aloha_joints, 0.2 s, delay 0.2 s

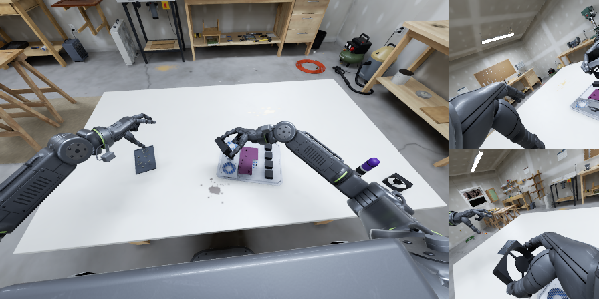R joints 28 41 -39 103 92 -48 26, 472 -53 986, -37 79 -48, 92 38 -8, 65, tips 13 4 105, 20 82 106, 5 79 105, -9 36 47, -19 35 43. L joints 16 63 -22 114 78 -30 -2, 523 222 1031, 31 -43 -85, -78 40 -49, 79, tips 12 6 104, 20 -85 106, 5 -85 105, -8 -34 56, -18 -33 50. Torso joints 789. Base. Head -6 54. Camera 126 -7 1450, 58 -6 -81, -10 -99 0
[0.274, 1.091, -0.389, 1.994, 1.356, -0.522, -0.032, 0.98, 0.012, 0.006, 0.104, 0.020, -0.085, 0.106, 0.005, -0.085, 0.105, -0.008, -0.034, 0.056, -0.018, -0.033, 0.050, 0.486, 0.716, -0.679, 1.802, 1.608, -0.844, 0.462, 0.80, 0.013, 0.004, 0.105, 0.020, 0.082, 0.106, 0.005, 0.079, 0.105, -0.009, 0.036, 0.047, -0.019, 0.035, 0.043, 0.789, 0.000, 0.000, 0.000, -0.104, 0.942]

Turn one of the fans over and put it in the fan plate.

[0.386, 1.083, -0.427, 2.007, 1.004, -0.762, 0.209, 0.98, 0.012, 0.007, 0.104, 0.020, -0.085, 0.106, 0.005, -0.085, 0.105, -0.008, -0.034, 0.056, -0.018, -0.033, 0.050, 0.576, 0.663, -0.737, 1.688, 1.593, -0.966, 0.120, 0.62, 0.012, 0.014, 0.105, 0.020, 0.081, 0.107, 0.005, 0.072, 0.105, -0.009, 0.036, 0.047, -0.019, 0.035, 0.043, 0.789, 0.000, 0.000, 0.000, -0.104, 0.943]
